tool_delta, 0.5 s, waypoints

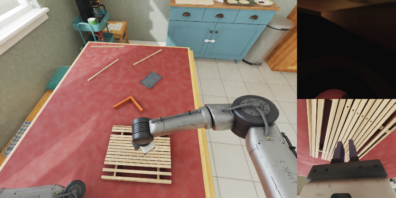R -19 595 172, 1 100 1, 54 0 -84, 16. L -226 638 -156, 31 23 -92, 95 0 32, 69. Base. Head 0 54. Camera 684, 0 81 59, 100 0 0

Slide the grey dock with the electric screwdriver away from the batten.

R500500500 L498499534500500500487
